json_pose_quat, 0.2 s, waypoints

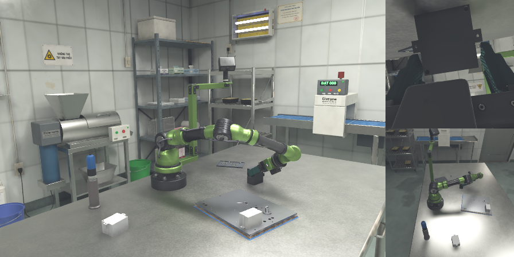R 319 267 822, -82 14 -55, -17 -98 0, 81. Camera 948 -901 1259, -65 74 -18, 75 66 -2
{"arm": {"position": [0.319, 0.267, 0.822], "rotation": [0.039, -0.877, 0.078, 0.473], "gripper": 0.081}}

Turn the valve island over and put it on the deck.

{"arm": {"position": [0.317, 0.267, 0.821], "rotation": [0.034, -0.920, 0.080, 0.382]}}
